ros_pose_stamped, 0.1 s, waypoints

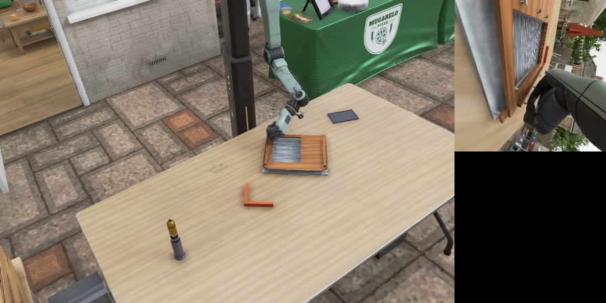R -88 -412 61, -80 29 -52, -29 -95 -9, 0, tips 22 47 128, 25 63 131, 8 52 86, -14 48 77. Base. Camera -551 -2036 1331, 12 77 -63, 97 -23 -10
pose: {position: {x: -0.0878, y: -0.4120, z: 0.0610}, orientation: {x: -0.865, y: 0.106, z: 0.479, w: 0.110}}
gripper: {position: 0.0000}
thumb: {thumb_x: 0.0222, thumb_y: 0.0475, thumb_z: 0.1283}
index: {index_x: 0.0251, index_y: 0.0625, index_z: 0.1307}
middle: {middle_x: 0.0085, middle_y: 0.0520, middle_z: 0.0864}
ring: {ring_x: -0.0135, ring_y: 0.0484, ring_z: 0.0768}
base: {forward: 0.0000, left: 0.0000, turn_left: 0.000}

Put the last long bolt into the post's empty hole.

pose: {position: {x: -0.0851, y: -0.4124, z: 0.0569}, orientation: {x: -0.865, y: 0.105, z: 0.478, w: 0.112}}
thumb: {thumb_x: 0.0223, thumb_y: 0.0479, thumb_z: 0.1284}
index: {index_x: 0.0251, index_y: 0.0609, index_z: 0.1303}
middle: {middle_x: 0.0084, middle_y: 0.0520, middle_z: 0.0865}
ring: {ring_x: -0.0135, ring_y: 0.0489, ring_z: 0.0765}
base: {forward: -0.0001, left: 0.0000, turn_left: 0.001}
